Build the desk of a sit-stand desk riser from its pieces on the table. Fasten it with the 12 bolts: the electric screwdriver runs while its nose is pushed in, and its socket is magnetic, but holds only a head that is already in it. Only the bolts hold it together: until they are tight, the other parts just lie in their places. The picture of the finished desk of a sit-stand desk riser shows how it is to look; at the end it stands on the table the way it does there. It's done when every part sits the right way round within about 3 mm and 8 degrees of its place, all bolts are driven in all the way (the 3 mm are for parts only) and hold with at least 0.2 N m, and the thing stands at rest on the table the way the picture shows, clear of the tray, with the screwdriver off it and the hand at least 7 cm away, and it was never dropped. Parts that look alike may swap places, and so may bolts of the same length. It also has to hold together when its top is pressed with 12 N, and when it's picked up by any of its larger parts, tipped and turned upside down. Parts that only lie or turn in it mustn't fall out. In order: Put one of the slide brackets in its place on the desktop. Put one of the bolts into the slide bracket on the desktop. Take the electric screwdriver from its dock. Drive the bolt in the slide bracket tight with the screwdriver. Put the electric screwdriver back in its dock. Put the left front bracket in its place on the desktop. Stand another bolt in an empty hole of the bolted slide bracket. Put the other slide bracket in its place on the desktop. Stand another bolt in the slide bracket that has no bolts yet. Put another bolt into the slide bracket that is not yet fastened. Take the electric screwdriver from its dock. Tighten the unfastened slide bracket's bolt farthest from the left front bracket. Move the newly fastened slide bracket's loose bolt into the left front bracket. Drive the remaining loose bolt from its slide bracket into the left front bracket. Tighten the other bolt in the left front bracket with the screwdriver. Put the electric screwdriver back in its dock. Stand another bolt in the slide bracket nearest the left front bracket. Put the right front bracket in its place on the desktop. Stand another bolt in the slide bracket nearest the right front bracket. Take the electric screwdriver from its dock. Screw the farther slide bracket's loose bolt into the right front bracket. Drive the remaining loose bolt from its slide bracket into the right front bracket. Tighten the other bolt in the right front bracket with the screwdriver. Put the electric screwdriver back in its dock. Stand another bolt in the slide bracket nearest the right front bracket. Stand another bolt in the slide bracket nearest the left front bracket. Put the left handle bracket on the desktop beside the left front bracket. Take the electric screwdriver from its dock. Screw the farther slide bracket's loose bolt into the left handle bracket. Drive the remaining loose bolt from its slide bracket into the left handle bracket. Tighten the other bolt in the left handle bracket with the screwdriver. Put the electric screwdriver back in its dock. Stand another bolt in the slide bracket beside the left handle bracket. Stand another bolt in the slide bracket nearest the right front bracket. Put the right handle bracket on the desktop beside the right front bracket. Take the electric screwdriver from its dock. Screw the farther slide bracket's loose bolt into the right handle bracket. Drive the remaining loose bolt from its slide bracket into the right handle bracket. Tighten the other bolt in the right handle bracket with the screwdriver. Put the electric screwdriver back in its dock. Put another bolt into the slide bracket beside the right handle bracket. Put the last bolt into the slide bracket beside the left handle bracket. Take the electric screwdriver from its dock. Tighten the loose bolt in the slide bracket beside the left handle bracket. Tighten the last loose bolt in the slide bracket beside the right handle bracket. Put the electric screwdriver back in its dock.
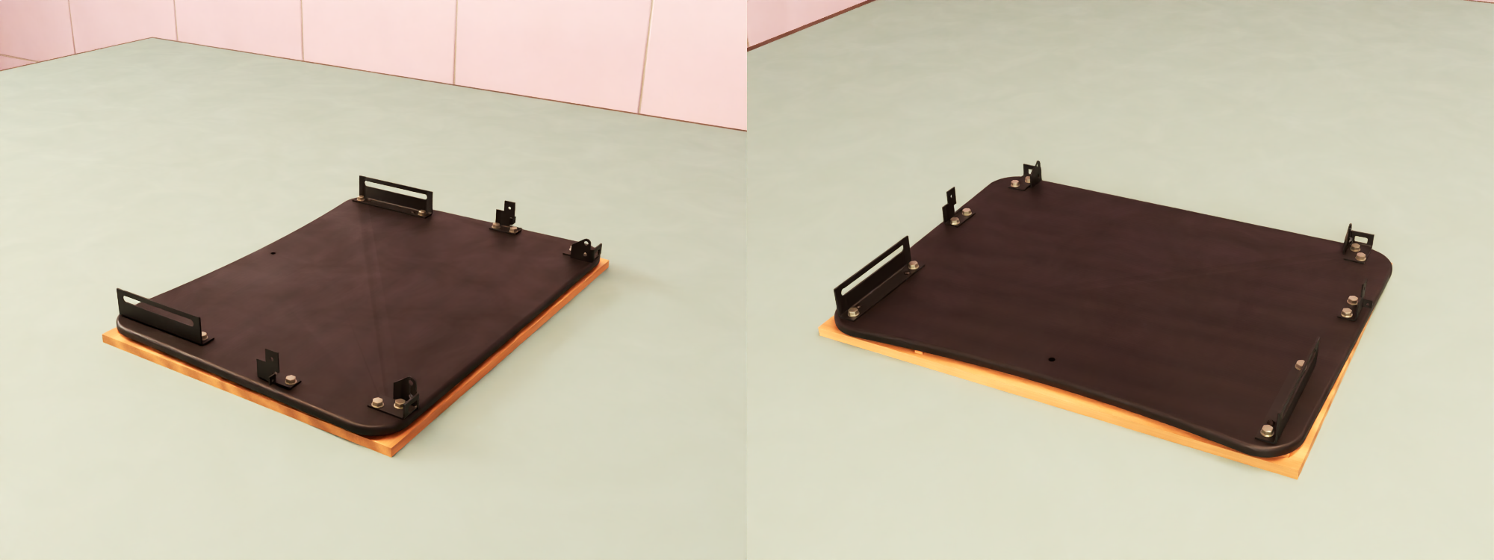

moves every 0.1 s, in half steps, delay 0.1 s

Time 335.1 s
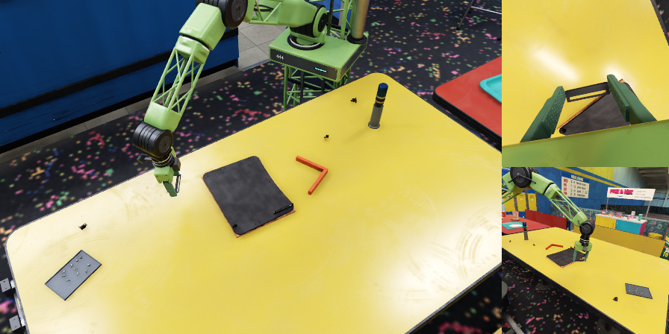C548 R427785487513599511501489599073e472660560

R532506534495508462500
R533510533495508462500
R532512534495510462500
R532512534493510463500
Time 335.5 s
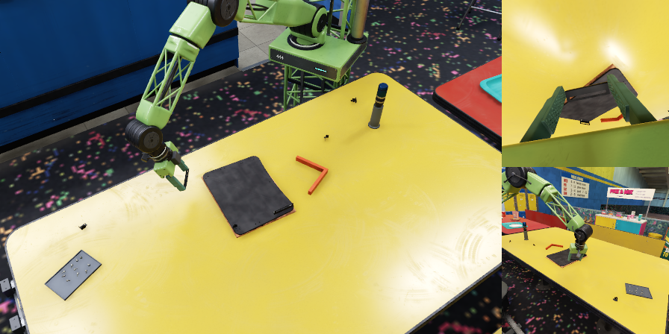C548 R434787494539592506504491600073e465661565

R532510534491510462500
R528510531491510462500
R527512529492510464500
R529514528492512464500
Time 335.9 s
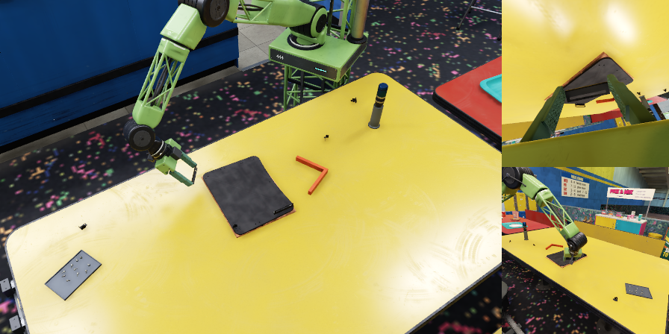C548 R441789500562578497510496599073e457663569

R529514528490514465500
R525514528490514465500
R523514529491514467500
R522516527491516467500
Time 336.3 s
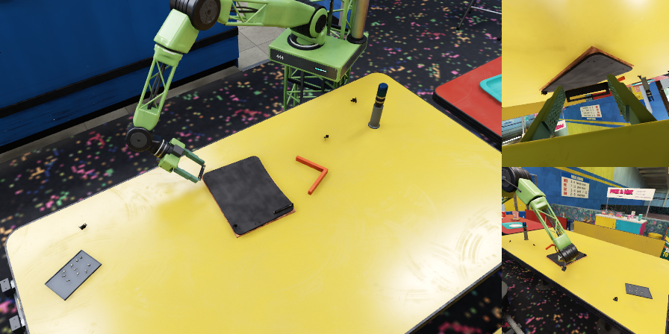C548 R447791506579560485519499598073e450668572

R521516525491516471500
R518516520493512477500
R515518513497508484500
R506522508497506490500
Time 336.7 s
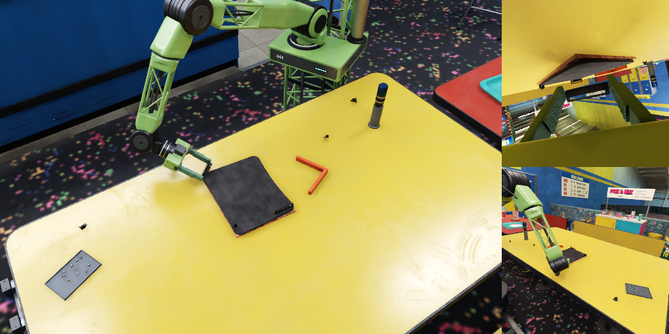C548 R451795511586543474529500596073e443673575

R503512505
R501504502
hold
hold
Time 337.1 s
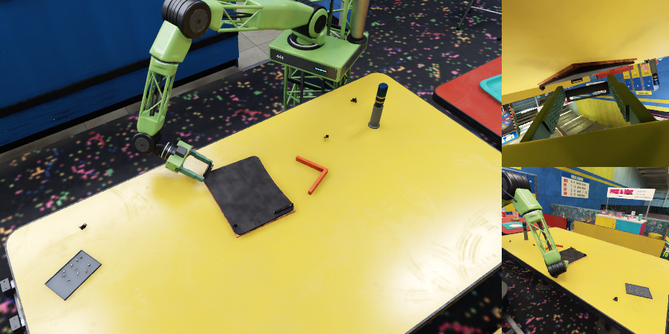C548 R452797512587540472531501595073e441676575

hold
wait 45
R499504498
R499506498
R499508498
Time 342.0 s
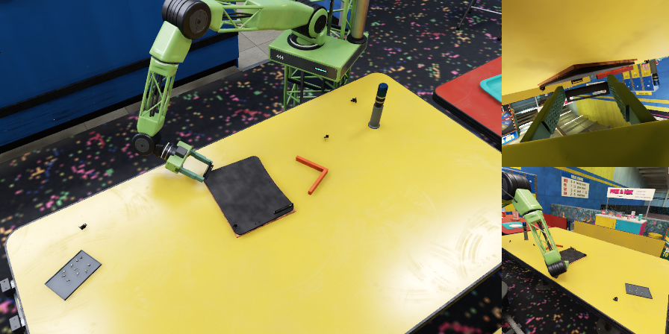C548 R451798512587540472531500595073e441677575

R502508499
R502510499
R500510500500498500500
R500510500
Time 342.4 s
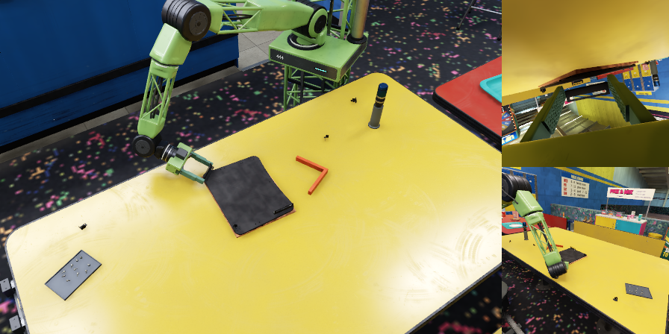C548 R452799511587540472531501595073e441678574

R500510500
R500508500
R500508500
R500506500
